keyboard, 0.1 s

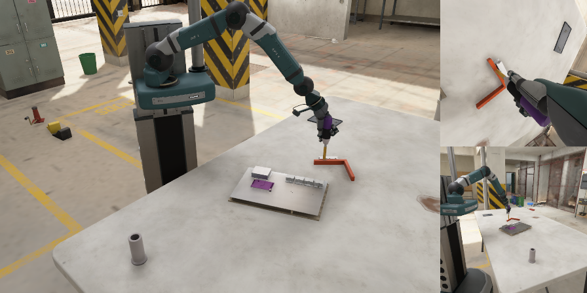R 426 667 1276, 51 52 -69, 34 61 71, 0, tips 71 93 78, 22 52 87, 5 42 73. Base. Camera 815, -2 48 88, 100 4 0

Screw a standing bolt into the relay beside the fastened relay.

> a1 f2
